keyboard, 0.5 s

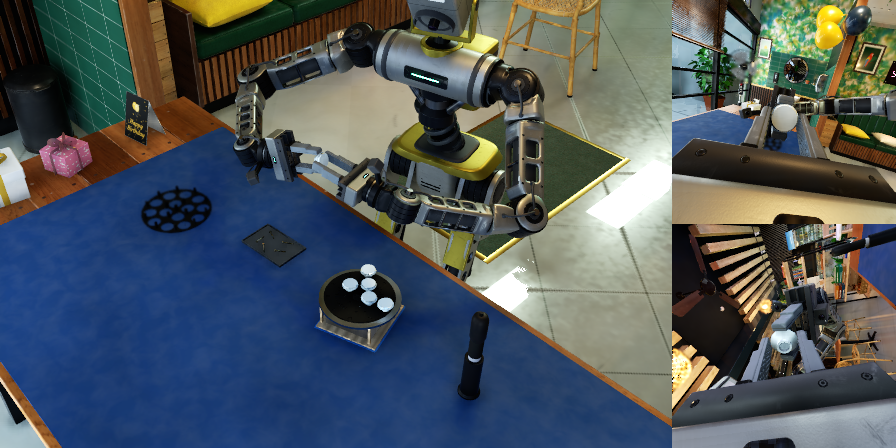R -50 933 1357, 80 -24 -55, 20 97 -14, 36. L -36 932 1349, -81 -18 55, 56 0 83, 36. Base. Camera 1280, -1 64 77, 100 1 0

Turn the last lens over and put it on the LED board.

R> a1 f1 w2 z14 L> d2 r1 s1 x3
